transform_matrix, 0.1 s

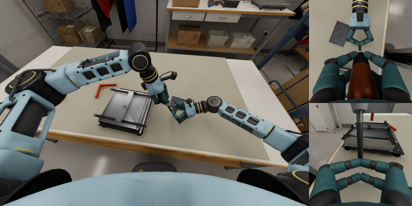R 409 -92 94, 0 91 -41, 100 -1 -1, 0, tips 19 -5 108, 19 4 108, -19 5 110, -19 -5 110. L 410 -42 226, -4 -40 -92, -100 1 4, 12, tips 18 14 130, 19 -14 130, -19 -5 130, -19 4 129. Base. Head 0 55. Camera 126 -1 606, 57 0 -82, 0 -100 0
right matrix: 0.013 1.000 0.002 0.409 0.405 -0.007 0.914 -0.092 0.914 -0.012 -0.405 0.094; gripper: 0.000; thumb: 0.019 -0.005 0.108; index: 0.019 0.004 0.108; middle: -0.019 0.005 0.110; ring: -0.019 -0.005 0.110
left matrix: 0.001 -0.999 -0.038 0.410 -0.917 0.014 -0.398 -0.042 0.398 0.035 -0.917 0.226; gripper: 0.012; thumb: 0.018 0.014 0.130; index: 0.019 -0.014 0.130; middle: -0.019 -0.005 0.130; ring: -0.019 0.004 0.129
base: 0.000 0.000 0.000
head: -0.001 0.961

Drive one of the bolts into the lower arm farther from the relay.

right matrix: 0.013 1.000 0.002 0.409 0.408 -0.007 0.913 -0.090 0.913 -0.011 -0.408 0.096; thumb: 0.019 -0.001 0.105; index: 0.019 -0.001 0.105; middle: -0.019 -0.002 0.104; ring: -0.019 0.002 0.105
left matrix: 0.002 -0.999 -0.039 0.410 -0.916 0.014 -0.400 -0.043 0.400 0.036 -0.916 0.225; gripper: 0.000; thumb: 0.016 -0.013 0.114; index: 0.029 0.026 0.098; middle: -0.019 0.034 0.095; ring: -0.019 -0.033 0.096
